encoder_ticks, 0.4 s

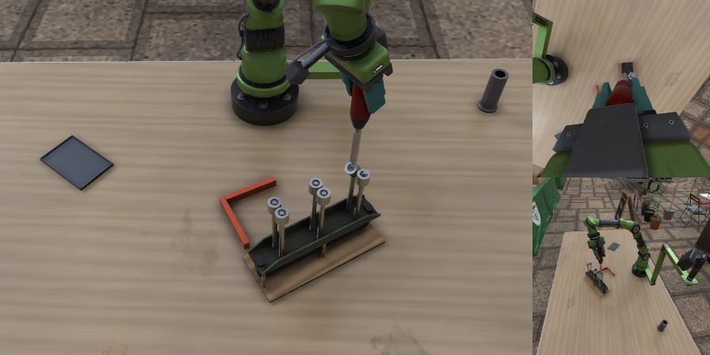R joints -9 22 8 57 -112 -136 126, 383 169 373, -20 28 -94, 81 58 0, 38. Camera 1025 34 956, -63 -2 -78, -1 100 -2
1941,2299,2137,2701,771,502,3487,38

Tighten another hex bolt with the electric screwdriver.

1938,2293,2138,2706,770,505,3489,29
